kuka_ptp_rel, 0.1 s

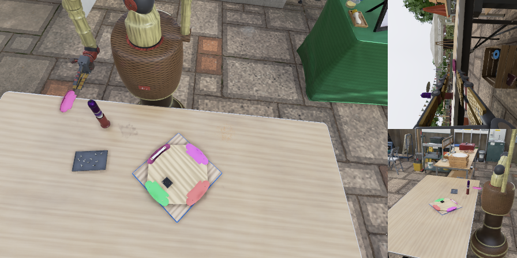R joints 109 56 66 56 71 91 87, 173 -393 11, 100 -1 0, 0 -8 -100, 24. Torso joints 281. Base. Camera 858 240 959, -45 4 -89, -7 99 8

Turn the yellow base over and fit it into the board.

PTP_REL {A1 -0.30, A2 0.22, A3 0.03, A4 -0.04, A5 0.42, A6 -0.02, A7 -0.10}
